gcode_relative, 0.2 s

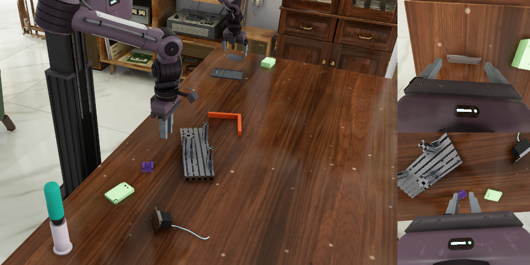R 455 -299 174, 0 0 -100, -2 -100 0, 24. L 377 726 47, 2 27 -96, 100 -6 0, 104. Base. Camera 903 -1281 873, -28 79 -54, 93 36 4

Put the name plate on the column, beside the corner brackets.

T2 G91 G1 X1.2 Y3.2 Z-13.2
